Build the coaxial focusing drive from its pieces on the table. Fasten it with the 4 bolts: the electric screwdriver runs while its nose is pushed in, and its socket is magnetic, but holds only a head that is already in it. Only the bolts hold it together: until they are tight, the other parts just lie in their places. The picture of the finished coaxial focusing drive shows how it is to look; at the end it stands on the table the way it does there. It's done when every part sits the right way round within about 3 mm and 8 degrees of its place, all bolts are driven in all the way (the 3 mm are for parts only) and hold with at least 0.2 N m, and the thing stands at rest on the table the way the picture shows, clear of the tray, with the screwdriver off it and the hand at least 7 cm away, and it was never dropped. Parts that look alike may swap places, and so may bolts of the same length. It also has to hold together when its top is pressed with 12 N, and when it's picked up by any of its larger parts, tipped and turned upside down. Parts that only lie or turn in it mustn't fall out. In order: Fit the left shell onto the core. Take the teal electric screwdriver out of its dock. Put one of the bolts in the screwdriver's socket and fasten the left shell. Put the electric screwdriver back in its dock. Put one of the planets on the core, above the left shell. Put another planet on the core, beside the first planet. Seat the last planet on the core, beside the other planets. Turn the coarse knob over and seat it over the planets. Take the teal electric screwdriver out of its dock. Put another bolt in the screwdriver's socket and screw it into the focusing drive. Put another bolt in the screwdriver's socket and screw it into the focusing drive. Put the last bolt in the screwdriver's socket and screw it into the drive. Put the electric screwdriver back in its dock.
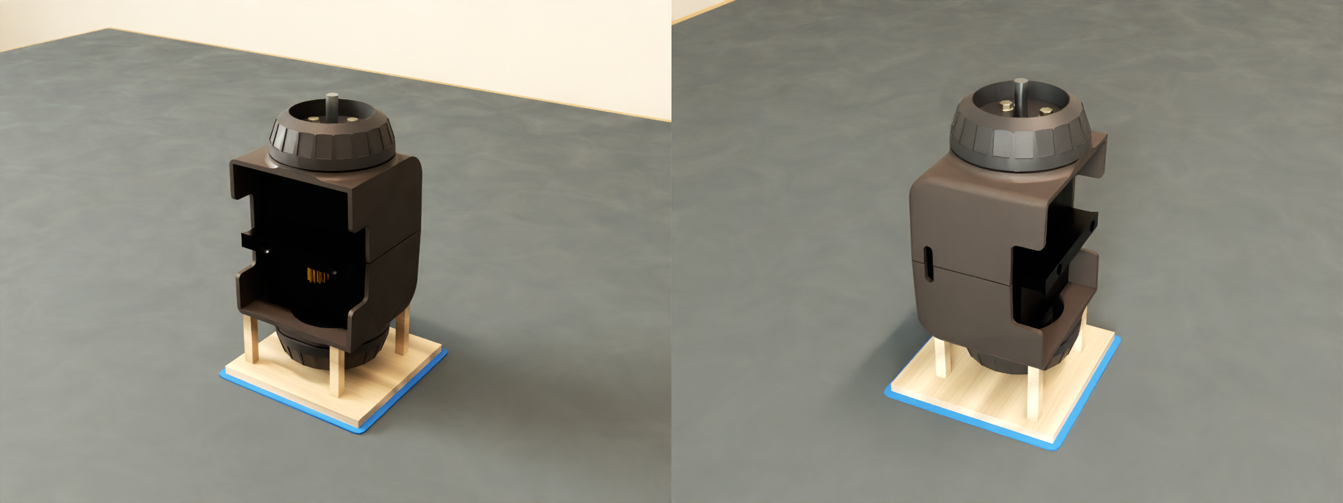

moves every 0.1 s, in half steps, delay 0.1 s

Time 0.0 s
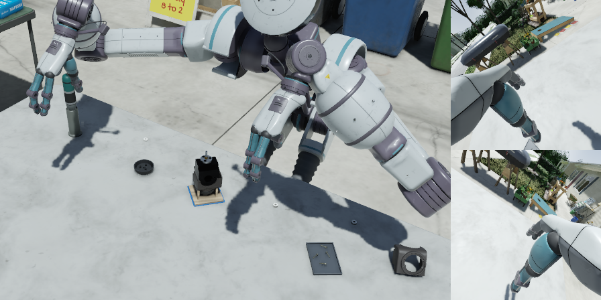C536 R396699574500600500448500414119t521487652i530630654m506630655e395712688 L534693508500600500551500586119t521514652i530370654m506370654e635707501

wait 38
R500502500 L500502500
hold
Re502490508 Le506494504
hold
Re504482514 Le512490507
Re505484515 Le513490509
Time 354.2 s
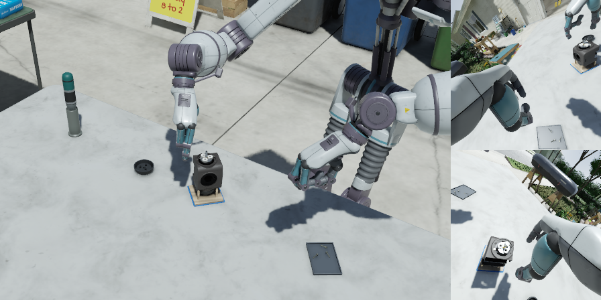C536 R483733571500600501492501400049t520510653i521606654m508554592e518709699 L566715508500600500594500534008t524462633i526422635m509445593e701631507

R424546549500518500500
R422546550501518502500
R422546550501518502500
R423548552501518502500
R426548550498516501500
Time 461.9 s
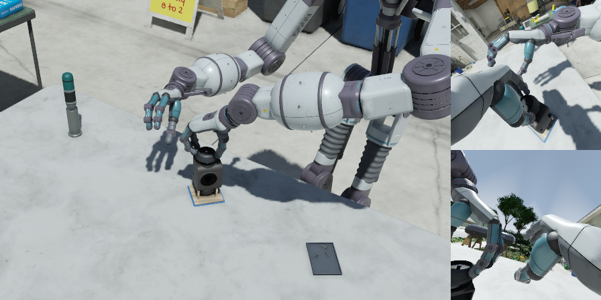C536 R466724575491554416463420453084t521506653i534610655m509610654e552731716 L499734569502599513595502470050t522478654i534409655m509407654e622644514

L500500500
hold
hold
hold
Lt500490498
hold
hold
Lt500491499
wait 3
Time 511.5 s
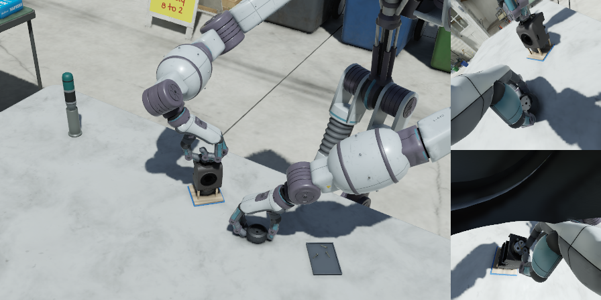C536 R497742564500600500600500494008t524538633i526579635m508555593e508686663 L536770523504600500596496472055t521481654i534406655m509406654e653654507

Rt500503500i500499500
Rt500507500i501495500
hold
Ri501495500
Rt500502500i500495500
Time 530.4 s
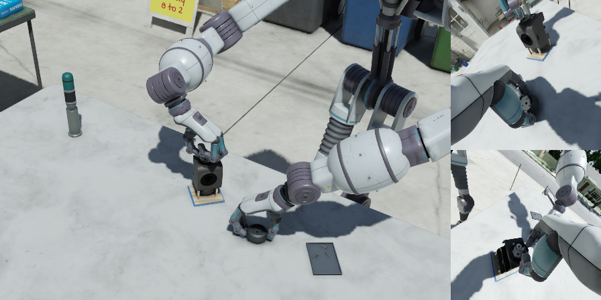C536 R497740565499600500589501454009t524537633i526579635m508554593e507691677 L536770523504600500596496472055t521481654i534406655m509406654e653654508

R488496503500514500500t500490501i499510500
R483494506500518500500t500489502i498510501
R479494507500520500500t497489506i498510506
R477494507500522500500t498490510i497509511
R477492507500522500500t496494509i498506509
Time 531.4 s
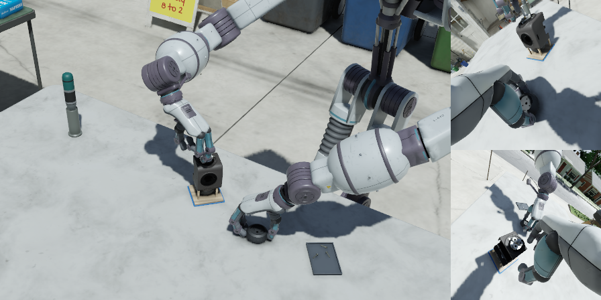C536 R489737567499600500571501430038t521518645i522599646m508555593e506692685 L536770523504600500596496472055t521481654i534406655m509406654e653654508

R502508499
R504514498
R503516501
R499512503
R500506504
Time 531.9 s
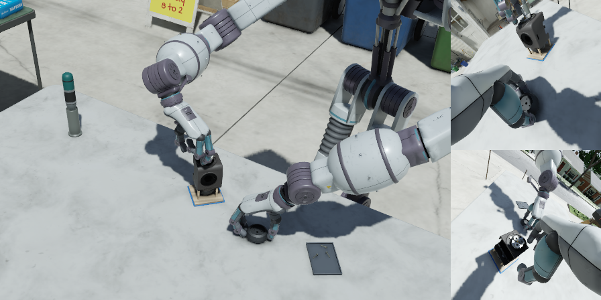C536 R489739567499600500571501430039t522517645i522599646m508555593e507693686 L536771523505600500596496472055t521481654i534406655m509406654e653654508

R501502506
R502500508
R502502508
R503502505
R502500504
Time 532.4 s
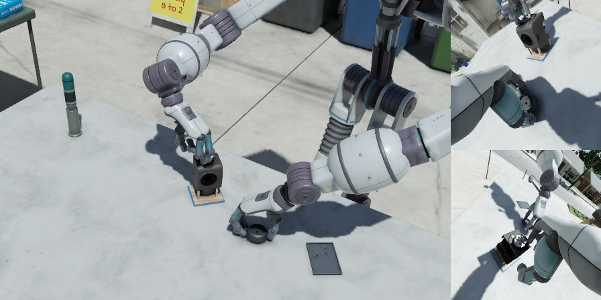C536 R490740569499600500571501430039t522517645i522599646m508555593e507694688 L536770523504600500596496472055t521481654i534406655m509406654e653654508

hold
R503500501
R501500502
R499500503
hold
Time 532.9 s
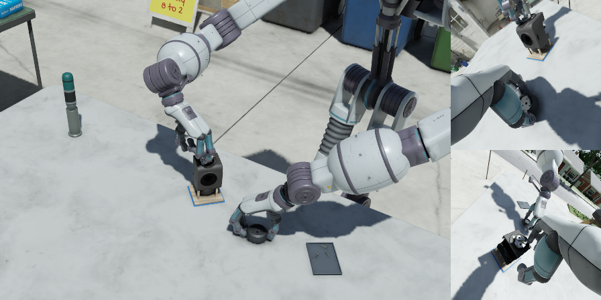C536 R490740569499600500571500430039t522517645i522599646m508555593e507694688 L536770523505600500596496472055t521481654i534406655m509406654e653654508

R500500500
R502502499
hold
hold
hold
R501500502
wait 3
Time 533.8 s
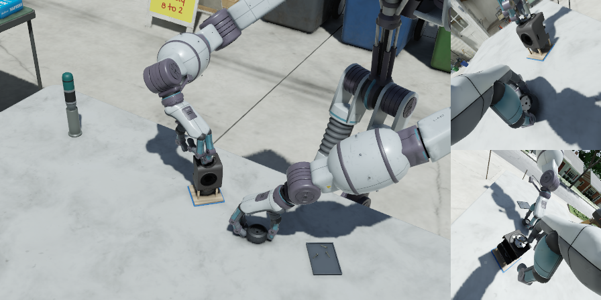C536 R490740569499600500571500430039t522517645i522600646m508555593e507694688 L536770523505600500596496472055t521481654i534406655m509406654e653654508

hold
Ri500499500
hold
hold
hold
hold
Ri500498500
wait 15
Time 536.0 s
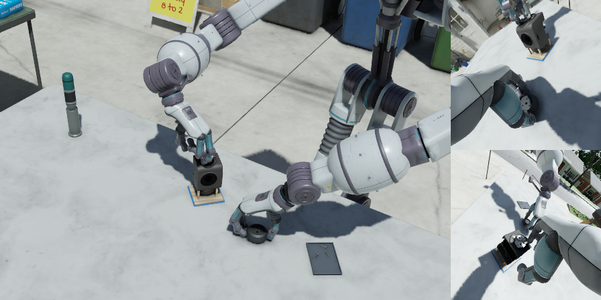C536 R490740569499600500571500429039t522517645i522599646m508555593e507694688 L536770523505600500596496472055t521481654i534406655m509406654e653654508

hold
hold
hold
hold
hold
hold
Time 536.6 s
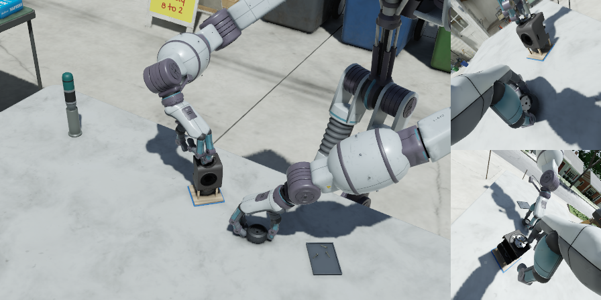C536 R490740569499600500571500429039t522517645i522599646m508555593e507694688 L536770523505600500596496472055t521481654i534406655m509406654e653654508

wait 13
Ri501498500
hold
hold
Ri500498500
hold
hold
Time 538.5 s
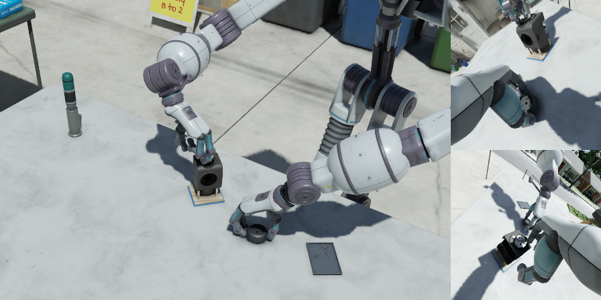C536 R490740569499600500571500429039t522517645i522599646m508555593e507694688 L536770523505600500596496472055t521481654i534406655m509406654e653654508

hold
hold
hold
hold
hold
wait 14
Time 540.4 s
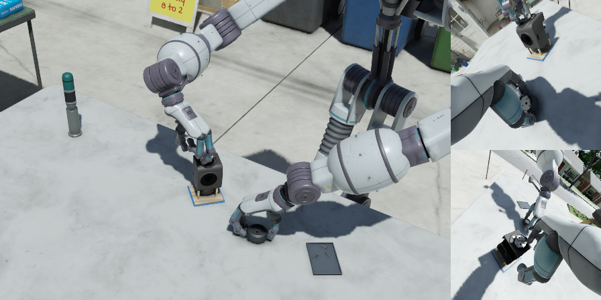C536 R490740569499600500571500429039t522517645i522599646m508555593e507694688 L536770523505600500596496472055t521481654i534406655m509406654e653654508

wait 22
Ri501499499
hold
hold
Ri500499500
Ri500499501
hold
hold
R500500500
hold
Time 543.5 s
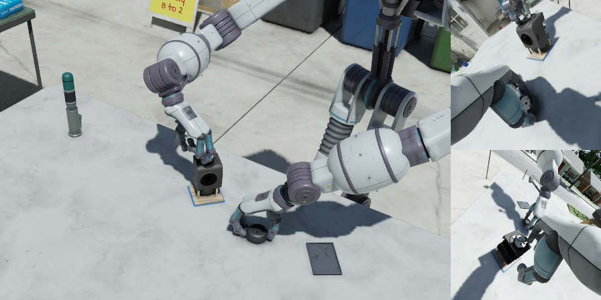C536 R490740569499600500571500429039t522517645i522599646m508555593e507694688 L536770523505600500596496472055t521481654i534406655m509406654e653654508

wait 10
Ri501498500
hold
hold
Ri500498500
hold
Ri500499500
hold
hold
hold
hold
hold
hold
hold
hold
hold
Ri500500499
hold
hold
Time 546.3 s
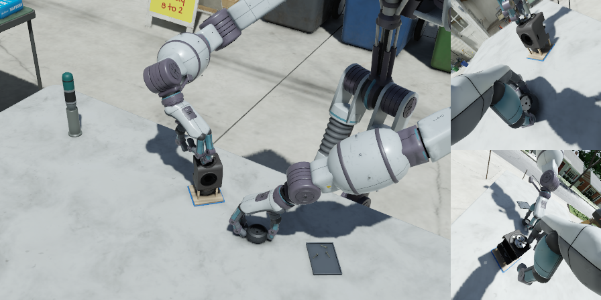C536 R490740569499600500571500429039t522517645i522599646m508555593e507694688 L536770523505600500596496472055t521481654i534406655m509406654e653654508

hold
R499500498
R498502496i500499501
R498498492
R498490492
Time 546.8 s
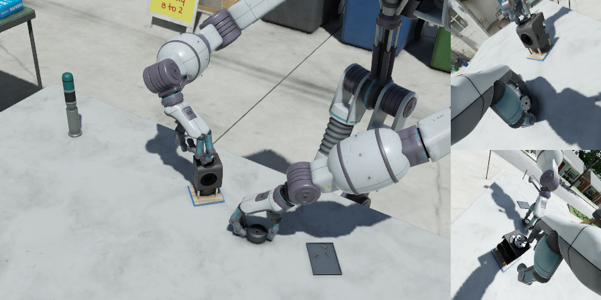C536 R490740569499600500571500430039t522517645i522599646m508555593e507694688 L536770523505600500596496472055t521481654i534406655m509406654e653654508

R503488492
R511492495i500501500
R522498496
R529500500e500504509
R533500500
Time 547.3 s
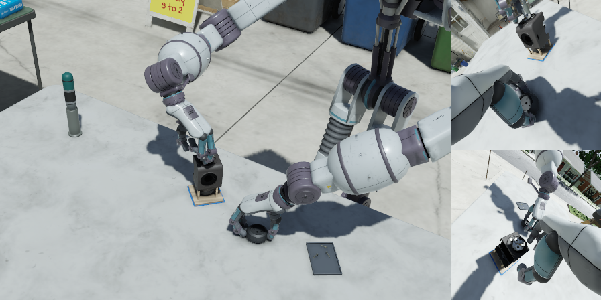C536 R492738567499600500571501430039t522517645i522599647m508555593e507694687 L536771523505600500596496472055t521481654i534406655m509406654e653654508

R533498500
R529498500
R520500500
R513504499
R506508499
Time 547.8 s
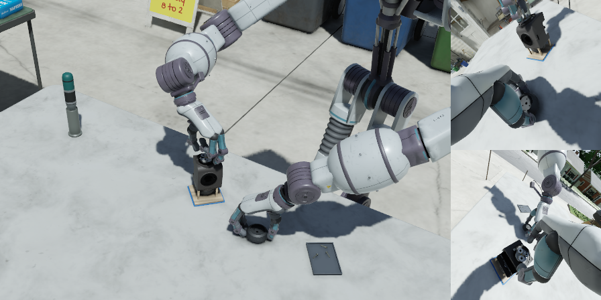C536 R499738567499600500571501430039t522517645i522599647m508555593e507695689 L536770523504600500596496472055t521481654i534406655m509406654e653654507

R504510498
R501510497
R503506496
R505502496
R506500495
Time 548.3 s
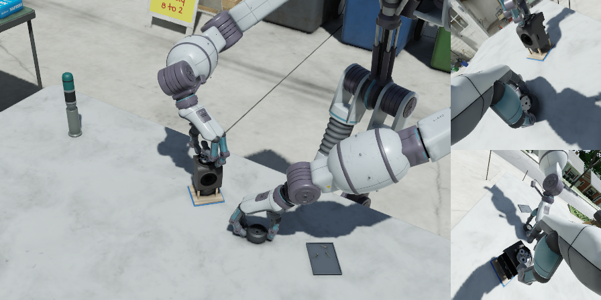C536 R500740567499600500571501430039t522517645i522599647m508555593e508696689 L536770523505600500596496472055t521481654i534406655m509406654e653654507

R506500493
hold
hold
R502500499
Rt499501500
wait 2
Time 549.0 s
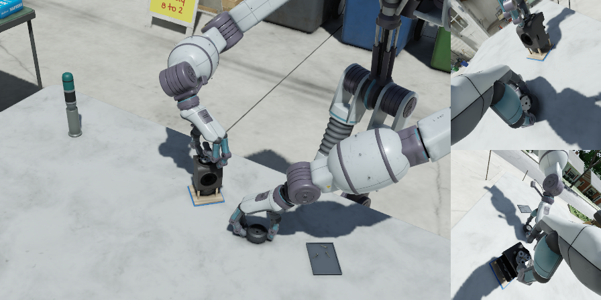C536 R501740566499600500571501430040t522516645i522599647m508555593e509696688 L536770523505600500596496472055t521481654i534406655m509406654e653654507

hold
Rt500501500
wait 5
Rt500502500
R498500501
R496500502
R495494503t500501499
R495488504
R495484504
R496484502t500499500
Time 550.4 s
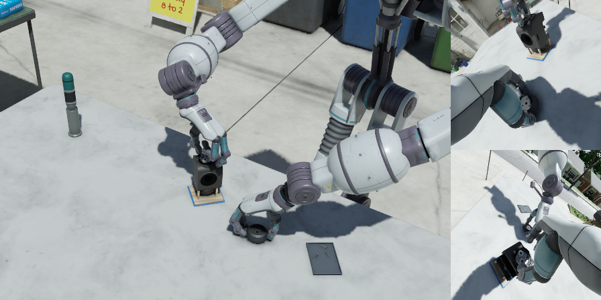C536 R500739566499600500571501430038t522518645i522599647m508555593e508696688 L536770523505600500596496472055t521481654i534406655m509406654e653654507

R497488499500494500500
R496494497500486500500
R494500496502476499500
R492502493502470499500
R491500491500466500500
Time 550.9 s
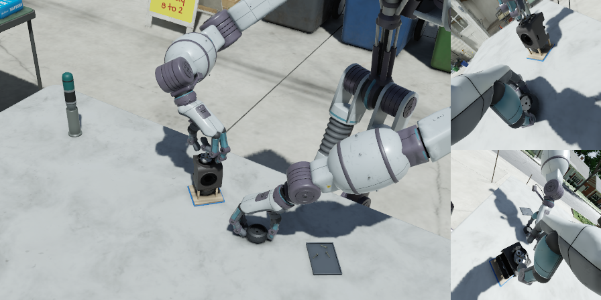C536 R499737566499600500577500436039t522517645i522599647m508555593e507694685 L536770523505600500596496472055t521481654i534406655m509406654e653654507

R494500492500464500500
R494498492502464499500
R493496494502464499500
R495498494501468502500
R496500495501476502500
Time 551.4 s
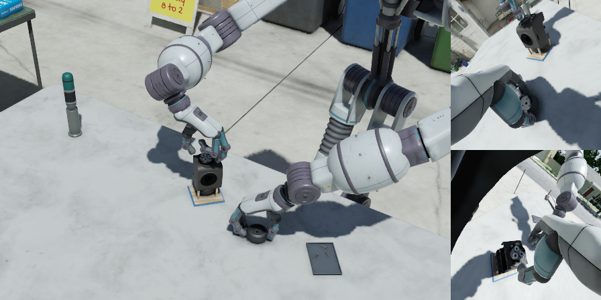C536 R497736564500600500593500463039t522517645i522599647m508555593e506689674 L536770523505600500596496472055t521481654i534406655m509406654e653654507

R498500496500486500500
hold
R498500501
hold
hold
hold
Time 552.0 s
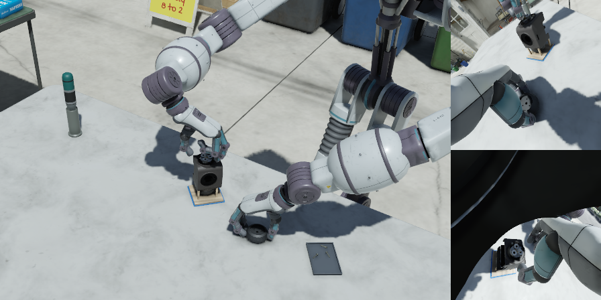C536 R497736564500600499597500474039t522517645i522599647m508555593e506686670 L536770523505600500596496472055t521481654i534406655m509406654e653654507

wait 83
R501502506
R502502514
R502502523501500502500
R501500530
R500500533
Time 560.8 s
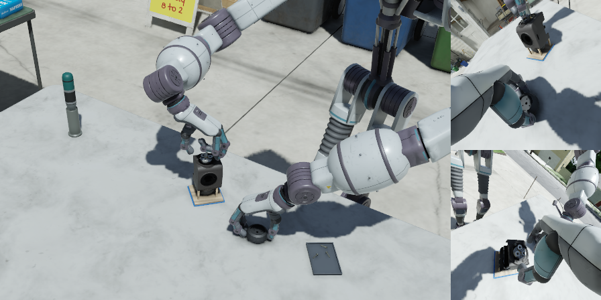C536 R497737567499600500597501474039t522517645i522599647m508555593e506687673 L536771523505600500596496472055t521481654i534406655m509406654e653654507

R500502533
R501504526
R502504519502498499500
R501506511
R499512503
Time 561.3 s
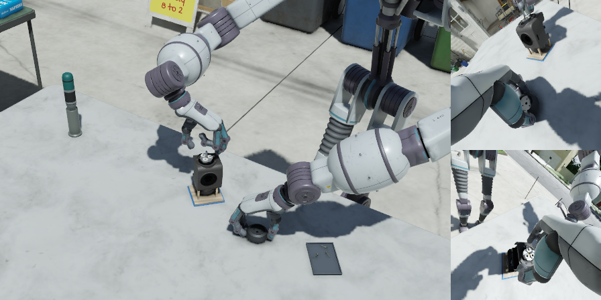C536 R497737574499600500597501475039t522517645i522599647m508555593e505689680 L536770523505600500596496472055t521481654i534406655m509406654e653654507

R497518499
R499514498
R496508497
R495504498
R492502497
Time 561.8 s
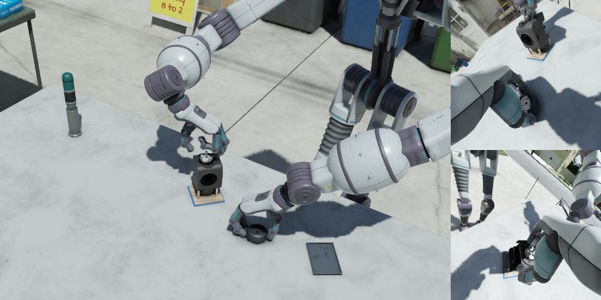C536 R497740573499600500597501475039t522517645i522599647m508555593e505690679 L536770523504600500596496472055t521481654i534406655m509406654e653654507

R492500497
hold
R496498500i500499500
hold
hold
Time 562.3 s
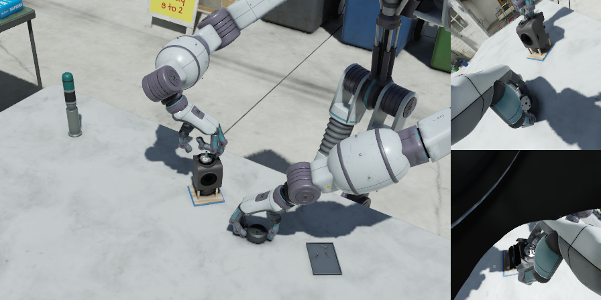C536 R495740573499600500597501475040t522517645i522600647m508555593e505689678 L536771523505600500596496472055t521481654i534406655m509406654e653654507

hold
hold
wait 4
Ri500498499
hold
hold
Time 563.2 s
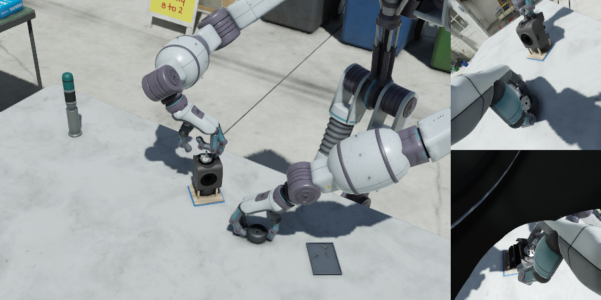C536 R495740573499600500597501475039t522517645i522599646m508555593e505689679 L536770523504600500596496472055t521481654i534406655m509406654e653654507

hold
R502502499i500499500
R504500500
R507496501i500499501e496496506
R505488502
R503484501i500501500
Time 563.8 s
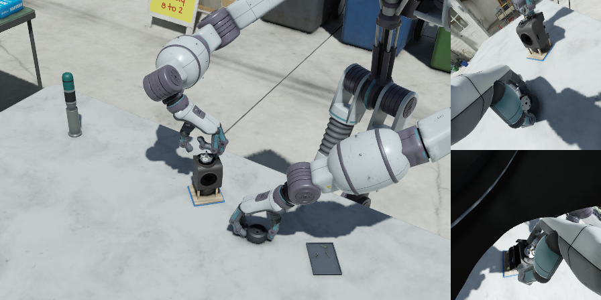C536 R496739573499600500597501475039t522517645i522598646m508555593e505689679 L536771523505600500596496472055t521481654i534406655m509406654e653654507

R503484501i500501500
R503488496
R501492488
R501498479
R501500473
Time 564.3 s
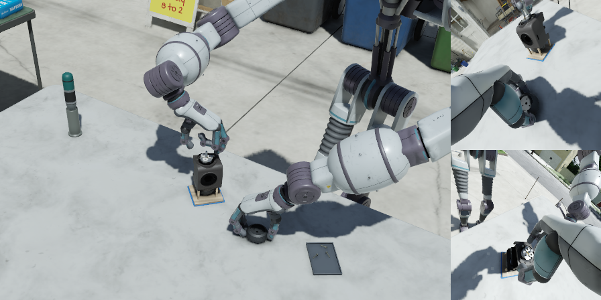C536 R497736572499600500597501475039t522517645i522599647m508555593e504688679 L536770523505600500596496472055t521481654i534406655m509406654e653654507

R500500471
R504500470
R503500474
R501500479
R499500487
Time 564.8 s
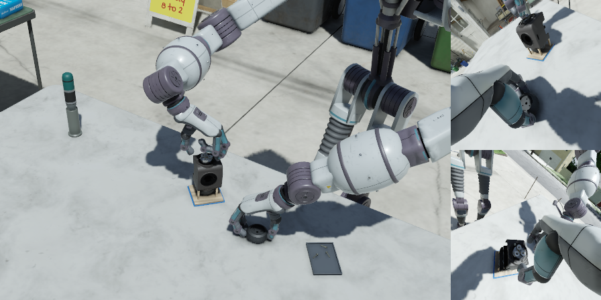C536 R497736565499600501597501475039t522517645i522599647m508555593e506687671 L536771523505600500596496472055t521481654i534406655m509406654e653654507

hold
R500500500500502500500
hold
hold
hold
hold
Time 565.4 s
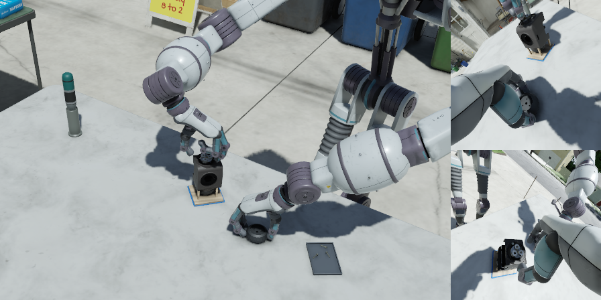C536 R497736564499600501597501474039t522517645i522599647m508555593e506686670 L536770523505600500596496472055t521481654i534406655m509406654e653654507

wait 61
R497484499 L500494500
R496462500 L498486501
R488454499497508499500 L496472502
R480468500495522498500 L496460502e504472494
R470488501495532498500 L495450504
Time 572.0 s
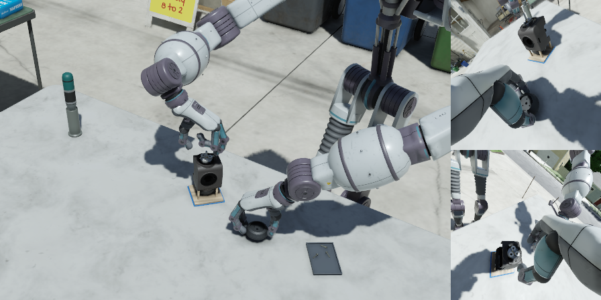C536 R495730564499600499596500470039t522517645i522599647m508555593e505684670 L536767523504600500596496472055t521481654i534406655m509406654e654653507

R465494501495536498500 L492442511
R462496500492538497500 L488434517
R464500499492538497500 L486426522e500458491
R464500499492538497500 L479416525
R463500502493538499500 L476414529
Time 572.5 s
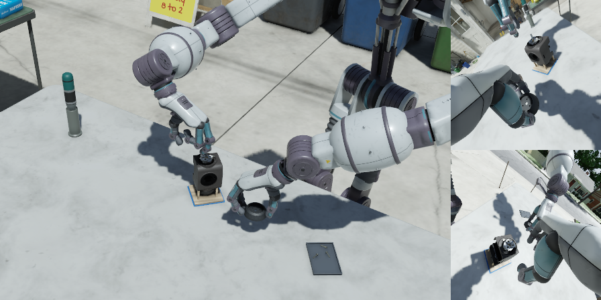C536 R487728563501600495581496442039t522517645i522599647m508555593e504687679 L533750527504600500596496472054t521481653i534406655m509407654e655644505

R462502504493538499500e499512545 L475420527t501491499e489460496
R463500502491538500500 L478424524
R465500501491538500500 L481434520
R467502500492538497500 L483448521
R467502500492538497500 L480462523
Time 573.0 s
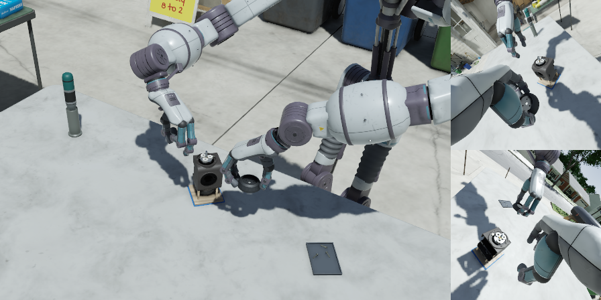C536 R477728563500599489557491419039t522517645i522599647m508555593e504690688 L528732533504600500596496472054t521481653i534406655m509407654e653634504

R468504502493538499500 L474470525e477482502
R467520500493538499500 L471482533
R462540500493538499500 L466488540
R461562501493538499500 L459494550
R462572500491538500500 L450496559e440498513
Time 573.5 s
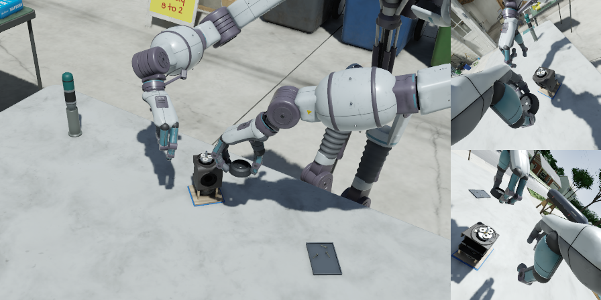C536 R468734563498599484527485405039t522517645i522599647m508555593e507695695 L521726541505600500596496472054t521481653i534406655m509407654e647631505

R469566499494534501500 L445498567
R477554498494526501500 L443498573
R486532498496516502500 L447498571e433502522
L450500563
R502504499 L456500553
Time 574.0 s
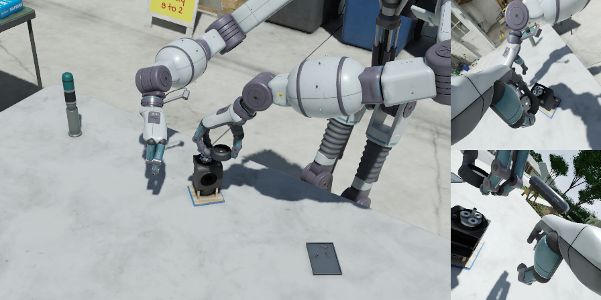C536 R462746563494598481505481402039t522517645i522599647m508555593e512702698 L507725558505600500596495472054t521481653i534406655m509407654e631632509

L463504544
R502504499 L470506534e463502515
L477506526t500491499
L485510520
L492518511
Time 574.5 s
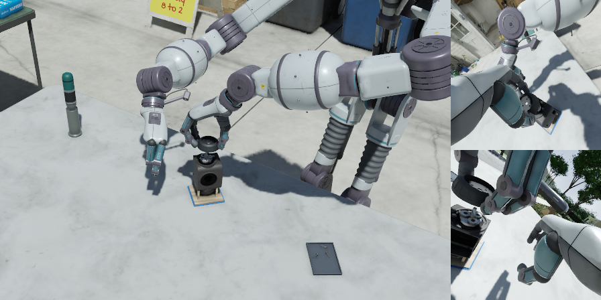C536 R462747563494598481505481402039t522517645i522599647m508555593e512702698 L499726568505600500596495472054t521481653i534406655m509407654e619632514

L495522504
L498526501
L500520500
hold
hold
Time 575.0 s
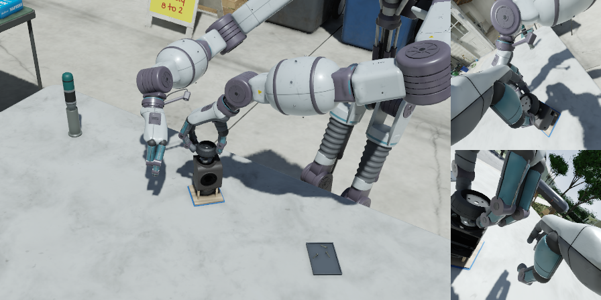C536 R462747563494598481505481402039t522517645i522599647m508555593e512702698 L498732569505600500596495472054t521481653i534406655m509407654e617636515

hold
hold
hold
hold
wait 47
L499502498504500498500
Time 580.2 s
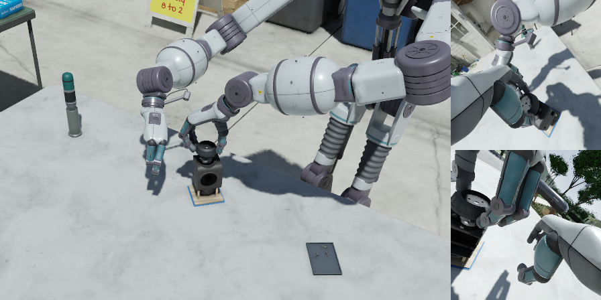C536 R462747563494598481505481402039t522517645i522599647m508555593e512702698 L498731569504600500596496472054t521481653i534406655m509407654e617636515

L497508495513504494500
L495512494520504491500m500504499
L495514494518502492500t500492499i499504500
L496510497511502495500e497514504
L501508497
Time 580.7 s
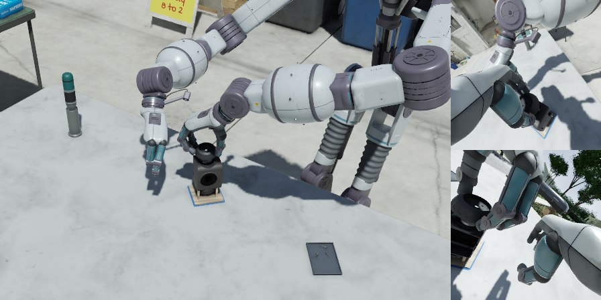C536 R462747562494598481505481402039t522517645i522599647m508555593e512702698 L498734568510599511595494469054t521481653i534406655m509407654e617640516

L502506499
L503506501500498500500
hold
hold
L500500500
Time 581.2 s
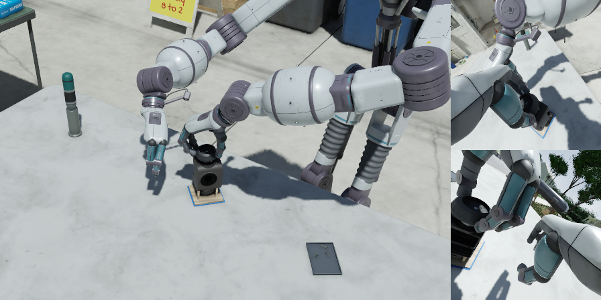C536 R462747563494598481505481402039t522517645i522599647m508555593e512702698 L498735568510599512595494469054t521481653i534406655m509407654e617640516

L501500502
hold
L501502502
L501502502t501492499
hold
